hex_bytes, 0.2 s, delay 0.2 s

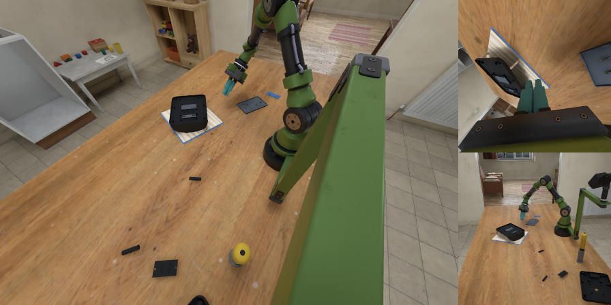R -16 443 694, -51 77 -37, 84 54 -3, 6. Camera 537, 0 81 59, 100 0 0

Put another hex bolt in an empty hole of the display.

7FD7928448787B165AFF8
